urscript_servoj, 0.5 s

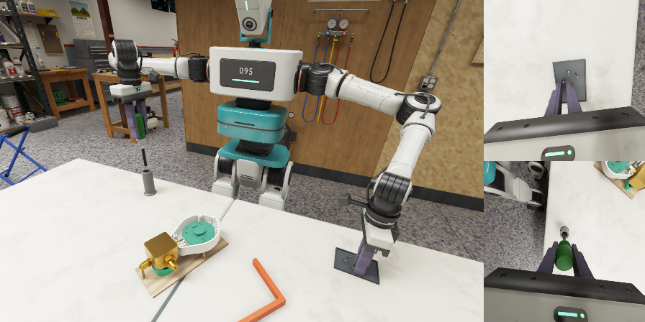R joints 90 72 -77 124 -83 101 -38, 359 -308 255, -1 0 -100, 100 2 0, 34. L joints 64 71 -89 89 -99 66 -71, 421 455 16, 0 0 -100, -100 2 0, 11. Torso joints 386. Base. Camera 933 280 540, -84 -30 -45, -36 93 4
servoj([1.5696, 1.2541, -1.3440, 2.1641, -1.4429, 1.7595, -0.6650]) # right
rq_move(188) # right
servoj([1.1208, 1.2434, -1.5619, 1.5574, -1.7233, 1.1488, -1.2473]) # left
rq_move(233) # left
set_torso([0.386])
set_base([0.000, 0.000, 0.0000])

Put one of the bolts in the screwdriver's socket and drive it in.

servoj([1.5711, 1.2541, -1.3427, 2.1640, -1.4407, 1.7610, -0.6624]) # right
rq_move(255) # right
servoj([1.1205, 1.2425, -1.5620, 1.5597, -1.7248, 1.1494, -1.2437]) # left
rq_move(225) # left
